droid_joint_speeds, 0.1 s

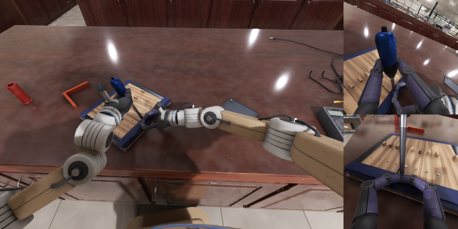R joints 53 14 -76 66 -17 3 139, 518 58 30, 39 83 -41, 90 -43 0, 0, tips 0 -6 130, 0 4 129. L joints 33 18 -63 112 42 -54 128, 537 81 178, 93 -25 -25, -14 -91 40, 16, tips 0 -9 150, 0 -42 157. Torso joints 444. Base. Head -8 50. Camera 102 -11 548, 63 -9 -77, -14 -99 0

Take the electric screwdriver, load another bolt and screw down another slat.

[0.00, 0.00, 0.00, 0.00, 0.00, 0.00, 0.00, 1.00, 0.000, 0.000, 0.000, 0.000, 0.000, 0.000, 0.01, 0.01, 0.02, 0.03, -0.01, -0.03, 0.00, 0.99, 0.000, 0.000, 0.000, 0.000, 0.000, 0.000, 0.000, 0.000, 0.000, 0.00, 0.00, 0.00]
